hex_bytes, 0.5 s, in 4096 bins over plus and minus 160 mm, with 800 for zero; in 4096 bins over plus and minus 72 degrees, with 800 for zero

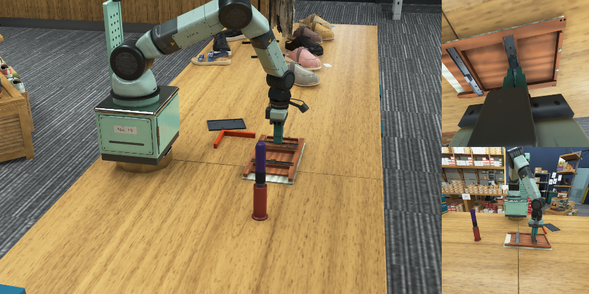R 191 840 1846, -1 100 1, 25 0 97, 7. Camera 901, -1 43 90, 100 1 0

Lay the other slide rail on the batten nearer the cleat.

7F380086D802807800FFF
